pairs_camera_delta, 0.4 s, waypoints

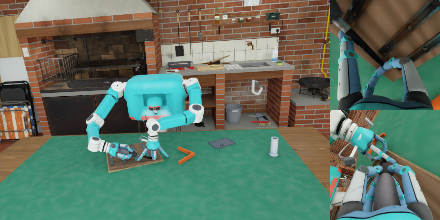R -204 256 1485, 95 27 13, -30 87 38, 22, tips 0 -17 122, 17 0 123, 0 19 122, -18 0 123. L -71 291 1503, -2 95 31, -27 -30 91, 0, tips 0 5 111, 88 0 116, 0 -6 112, -89 0 115. Base. Camera 1543, -7 -94 -33

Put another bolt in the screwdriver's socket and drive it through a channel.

R: position x=+2 y=-1 z=+2 rotation rx=+17.8 ry=+5.2 rz=+2.5 grip=-15 thumb thumb_x=+1 thumb_y=+22 thumb_z=-14 index index_x=-29 index_y=-4 index_z=-19 middle middle_x=+5 middle_y=-28 middle_z=-17 ring ring_x=+28 ring_y=-3 ring_z=-18 | L: position x=-1 y=+1 z=+1 rotation rx=+0.0 ry=+0.1 rz=+0.1 grip=+1 thumb thumb_x=+0 thumb_y=-3 thumb_z=-2 index index_x=+3 index_y=+0 index_z=-3 middle middle_x=+0 middle_y=+4 middle_z=-2 ring ring_x=-2 ring_y=+0 ring_z=-2 | base forward=+0 left=+0 turn_left=+0.0
